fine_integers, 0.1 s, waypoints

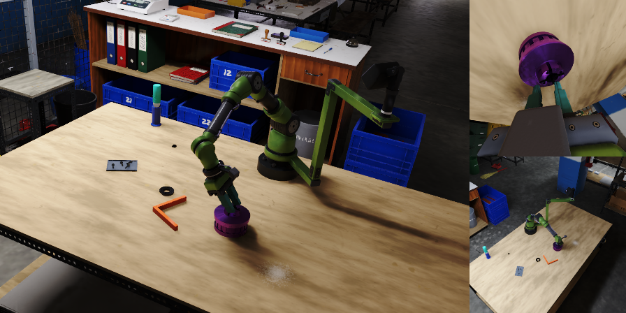R 332 331 102, -45 23 -86, -75 -62 23, 27. Camera 853 1462 948, -36 -80 -47, -93 36 10
33177,33051,10177,27066,-13637,-8195,2738

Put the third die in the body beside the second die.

33157,33071,10157,27001,-13609,-8057,2230
